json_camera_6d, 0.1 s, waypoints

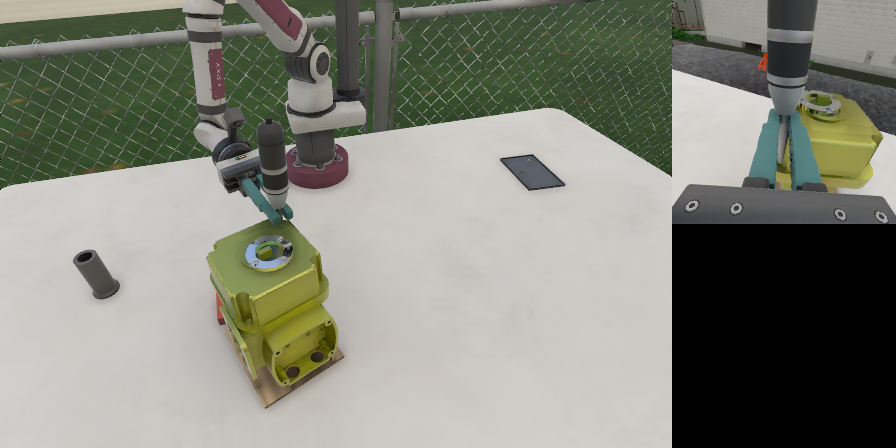R -84 -15 565, 57 63 -53, -82 39 -42, 10. Camera 561, -4 -76 -65
{"arm": {"position": [-0.084, -0.015, 0.565], "rotation": [0.059, -0.672, -0.738, -0.817, 0.392, -0.423], "gripper": 0.010}}

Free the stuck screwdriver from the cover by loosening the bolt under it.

{"arm": {"position": [-0.083, -0.015, 0.565], "rotation": [0.060, -0.680, -0.731, -0.736, 0.464, -0.493], "gripper": 0.000}}
